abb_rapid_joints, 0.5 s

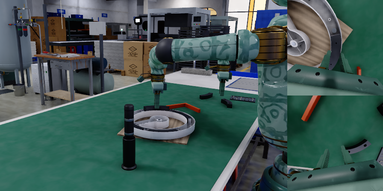R joints 91 41 -91 111 113 -104 66, 460 -164 93, -1 0 -100, 60 -80 -1, 38. L joints 96 31 -102 75 116 -88 121, 591 206 64, 1 -1 -100, 77 -64 1, 28. Torso joints 259. Base. Camera -244 1053 417, 72 -65 -25, -67 -74 1
T_ROB_R: MoveAbsJ [90.5,40.9,-90.9,110.9,113.0,-103.9,66.1], vmax, fine, tool0;
T_ROB_R: g_MoveTo 37.7;
T_ROB_L: MoveAbsJ [96.4,31.5,-102.1,75.4,115.6,-88.2,120.7], vmax, fine, tool0;
T_ROB_L: g_MoveTo 27.7;
Set_torso [258.6];
Set_base [0.0,0.0,0.0];

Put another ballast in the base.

T_ROB_R: MoveAbsJ [90.5,40.9,-90.9,111.0,112.9,-103.9,66.1], vmax, fine, tool0;
T_ROB_L: MoveAbsJ [95.5,31.2,-102.1,74.8,114.6,-87.4,120.3], vmax, fine, tool0;
T_ROB_L: g_MoveTo 0.0;
